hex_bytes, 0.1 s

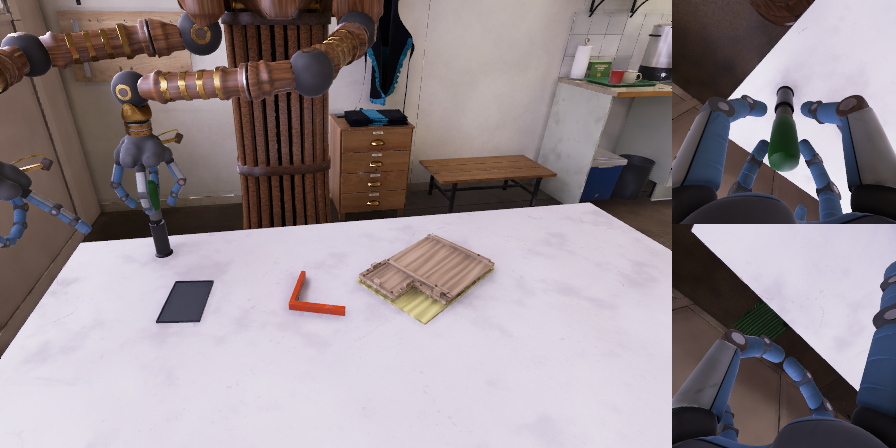R -693 463 752, 0 100 0, 19 0 -98, 5, tips 0 -13 163, 146 0 157, 0 12 163, -146 0 158. L -478 462 962, -4 100 0, 97 3 22, 72, tips 0 46 179, 46 0 179, 0 -45 179, -45 1 179. Base. Camera 629, 1 48 88, 100 -1 0

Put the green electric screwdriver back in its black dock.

800800800800800800F928008008008008008008008008008008008008007FF7F3800800800A21800800800800800800800800800800800800800800800
